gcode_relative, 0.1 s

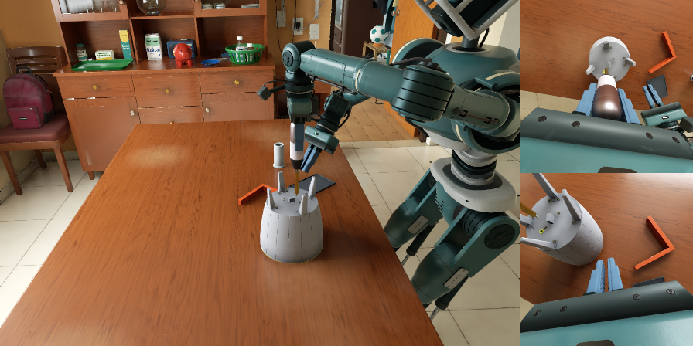R 437 -35 161, 49 32 -81, 53 -85 -2, 7. L 481 132 323, -1 0 -100, -2 -100 0, 36. Base. Camera 595 1004 716, -2 -88 -48, -100 3 -3

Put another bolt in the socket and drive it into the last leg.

T1 G91 G1 X-3.1 Y-6.3 Z-5.1 A-1.4 B3.7 C-4.9 S8.7
T2 G91 G1 X1.5 Y10.4 Z-0.9 A-0.2 B0.0 C-5.2 S0.4
